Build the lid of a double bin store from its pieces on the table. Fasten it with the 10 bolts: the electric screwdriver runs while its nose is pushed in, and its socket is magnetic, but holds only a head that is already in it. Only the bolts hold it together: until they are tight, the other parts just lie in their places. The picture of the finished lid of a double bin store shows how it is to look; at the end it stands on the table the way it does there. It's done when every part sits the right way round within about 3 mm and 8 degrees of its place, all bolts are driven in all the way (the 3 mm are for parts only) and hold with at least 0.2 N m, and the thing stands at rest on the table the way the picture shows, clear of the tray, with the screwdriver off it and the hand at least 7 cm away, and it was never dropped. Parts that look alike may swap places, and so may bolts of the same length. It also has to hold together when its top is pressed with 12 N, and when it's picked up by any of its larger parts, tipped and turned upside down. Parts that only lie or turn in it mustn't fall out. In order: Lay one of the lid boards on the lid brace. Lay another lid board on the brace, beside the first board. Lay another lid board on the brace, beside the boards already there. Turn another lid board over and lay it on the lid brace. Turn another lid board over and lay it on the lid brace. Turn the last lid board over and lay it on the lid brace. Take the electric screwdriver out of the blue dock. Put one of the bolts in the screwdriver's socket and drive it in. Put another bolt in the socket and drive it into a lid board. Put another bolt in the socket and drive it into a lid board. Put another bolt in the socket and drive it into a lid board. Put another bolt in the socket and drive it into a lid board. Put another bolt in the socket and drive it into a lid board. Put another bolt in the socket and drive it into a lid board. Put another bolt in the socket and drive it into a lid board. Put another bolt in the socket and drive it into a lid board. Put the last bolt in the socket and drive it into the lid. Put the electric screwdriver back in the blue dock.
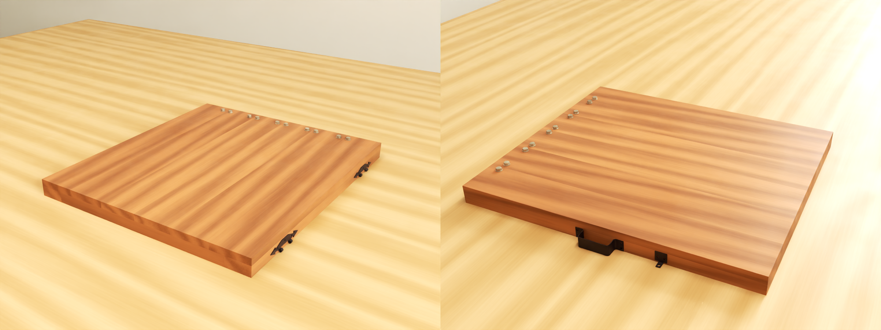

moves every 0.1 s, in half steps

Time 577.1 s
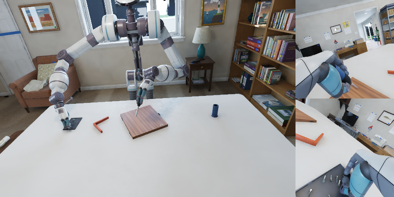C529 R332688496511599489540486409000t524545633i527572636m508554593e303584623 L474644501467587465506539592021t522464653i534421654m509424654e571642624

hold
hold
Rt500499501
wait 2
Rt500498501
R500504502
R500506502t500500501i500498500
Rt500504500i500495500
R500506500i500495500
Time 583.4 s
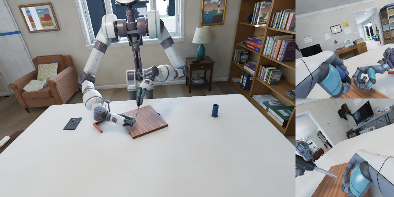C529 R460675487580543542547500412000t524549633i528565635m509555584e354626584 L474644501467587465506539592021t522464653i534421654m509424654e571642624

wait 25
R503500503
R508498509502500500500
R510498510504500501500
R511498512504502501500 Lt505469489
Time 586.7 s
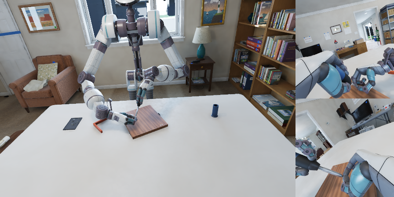C529 R463674490580542543546502411000t524549633i528565635m509555584e352626585 L474644501467587465506539592021t523464653i534421654m509424654e571642624

hold
Lt503469488
R502498500
R502494502
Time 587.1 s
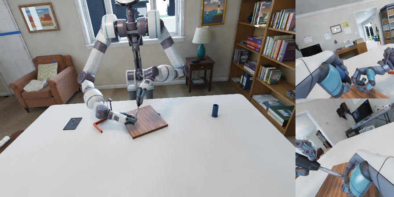C529 R463673490580542543546502411000t524549633i528565635m509555584e352626585 L474644501467587465506539592021t522464653i534421654m509424654e571642624

R503492503
R503494503 Lt504469489
R503494503
Rt501504498i500497499
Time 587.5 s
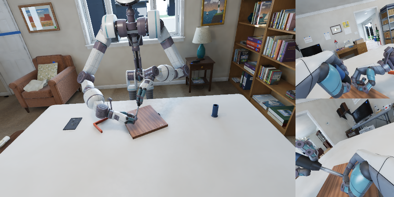C529 R464672491580542542546502411000t524549633i528565635m509555584e352625585 L474644501467587465506539592021t522464653i534421654m509424654e571642624

R505492503m500500499
R507488505t502505498i501496498m500500498
R505486505i501495497m500501497
Rt501506497m500501497
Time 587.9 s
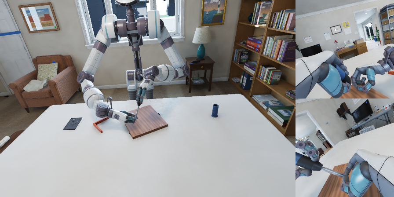C529 R464671491580542542546503411000t525550633i528565635m509555581e351625586 L474643501467587465506539592021t523464653i534421654m509424654e571642624

R502498500t501504498i501496498
R501506496t501503499i501497499m500500501 Lt503469489
R499508496m500499502
R500506498t500502498m500499503
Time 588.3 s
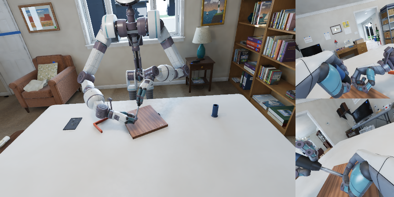C529 R464673490580542543546502411000t525550633i528565636m509555582e352626585 L474644501467588465506539592021t522464653i534421654m509424654e571642624

R498504498
Rt500503498i500496498
R500500500t500504498
Rt501505498i501496498m500500498
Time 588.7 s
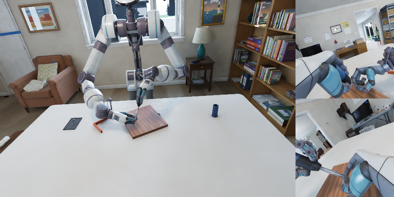C529 R464673490580542543546502411000t525549633i528565636m509555583e352626585 L474644501467588465506539592021t522464653i534421654m509424654e571642624

Rt501506497i501495497m500501497
hold
R500498502m500501498
R502494502m500500498
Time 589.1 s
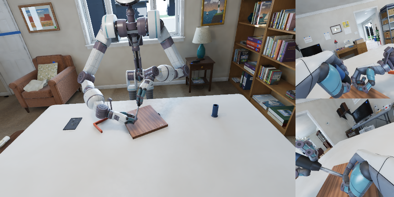C529 R464673490580542543546502411000t525550633i528565636m509556580e352626585 L474644501467587465506539592021t522464653i534421654m509424654e571642624

R505490503
R505486505m500500499
R505488505
hold
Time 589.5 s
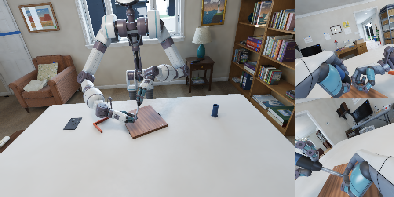C529 R464671491580542542546503411000t524550633i528565636m509556579e351625586 L474643501467587465506539592021t522464653i534421654m509424654e571642624

R504498501t501505497
R500504498t502502499i501497499m500500501
R500508498m500499503
R497510497m500499504
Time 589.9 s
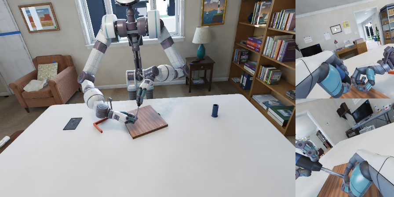C529 R464672491580542543546502411000t524550632i528565636m509555581e352626586 L474644501467588465506539592021t522464653i534421654m509424654e571642624

Ri500497498m500499504
L500498500
hold
R500502500
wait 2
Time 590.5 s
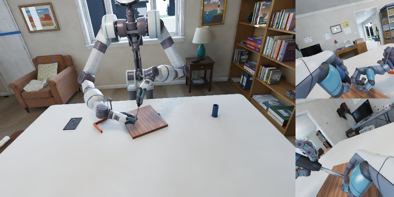C529 R464673490580542543546502411000t525550632i528565636m509554584e352626585 L474645501467588465506539592021t522464653i534421654m509424654e571642624

Rt500501500i500499499
Rt499500500i500499500
Rt500499500i500501500
hold
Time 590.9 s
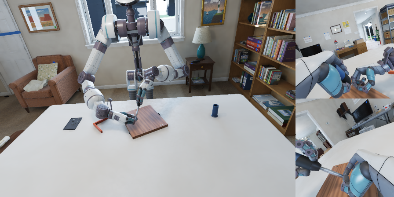C529 R464673490580542543546502411000t525549633i528565636m509554584e352626585 L474644501467588465506539592021t522464653i534421654m509424654e571642624

Rt501499500i500502500
Rt500498500
Rt500496500i499504500
hold
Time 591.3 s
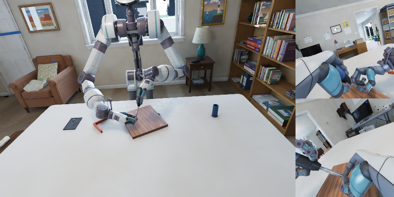C529 R464673490580542543546502411000t525546633i527569636m509554584e352626585 L474644501467587465506539592021t522464653i534421654m509424654e571642624

Rm500500501
Ri500502500m500499504
Rm500500506
Rt499500500m500500506
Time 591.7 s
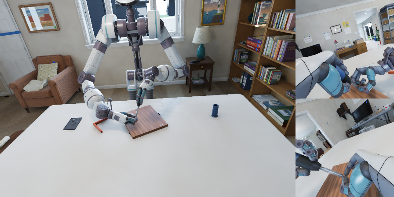C529 R464673490580542543546502411000t525545633i527571636m509554589e352626585 L474644501467587465506539592021t522464653i534421654m509424654e571642624

R498502498m500501505
R495508497
R493512495
R490510492
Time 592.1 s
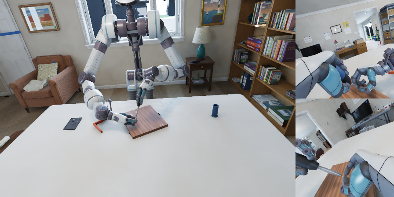C529 R463675489580542543546502411000t524545633i527571636m509555592e353626585 L474644501467587465506539592021t522464653i534421654m509424654e571642624

R485506489
R481500488
R484498491e492492491
R491498496
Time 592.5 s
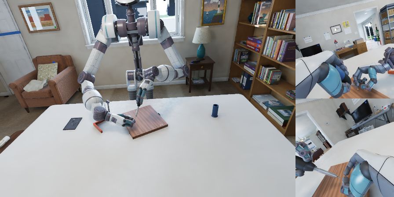C529 R459675487580542543546502411000t524545633i527571636m509555592e353626584 L474644501467587465506539592021t522464653i534421654m509424654e571642624

hold
hold
Lm500509497
hold
Lm500509496
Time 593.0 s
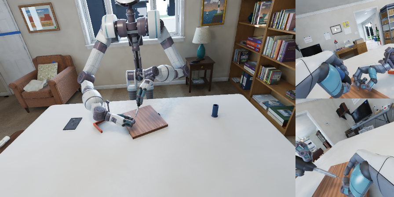C529 R459675487580542543546502411000t524545633i527571636m509555592e352625584 L474644501467587465506539592021t522464653i534421654m509424654e571642624

hold
hold
hold
hold
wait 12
